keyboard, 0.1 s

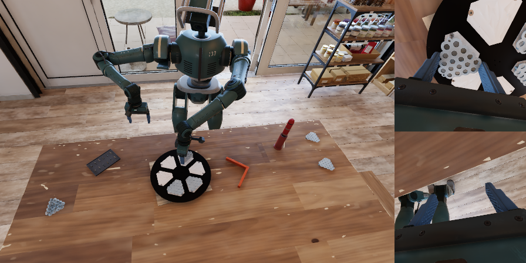R -290 861 821, 0 100 0, -100 0 -1, 92. L -32 918 632, 0 100 0, -20 0 -98, 74. Base. Camera 983, 3 75 66, 100 -4 0

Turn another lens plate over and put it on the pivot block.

L> d1 f4 x5
